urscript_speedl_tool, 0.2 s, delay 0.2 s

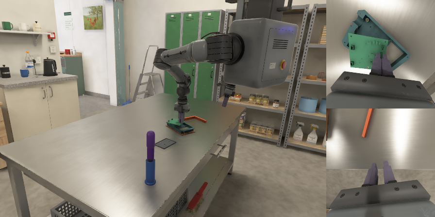R 467 419 1501, -20 98 0, 40 8 91, 20. L 136 495 1339, -1 100 0, 89 1 -45, 6. Base. Camera 561, 1 29 96, 100 -3 0

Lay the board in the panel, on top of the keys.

speedl(in_tool([0.000, 0.000, 0.000, 0.00, 0.00, 0.00]), a=5) # right
rq_move(200) # right
speedl(in_tool([0.011, -0.004, 0.001, 0.00, 0.01, 0.71]), a=5) # left
rq_move(255) # left
set_base([0.000, 0.000, 0.00])
